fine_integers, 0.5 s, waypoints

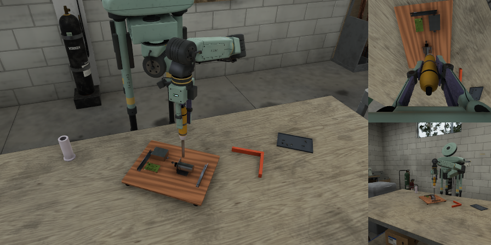R 662 -7 246, 1 -1 -100, -74 67 -1, 29. Base. Camera 1392 -207 779, -78 22 -58, 28 96 -1
66249,-741,24566,-12775,28658,-176,2901,0,0,0

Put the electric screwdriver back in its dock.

57322,-19046,26744,-12759,28674,-167,0,0,-1,0
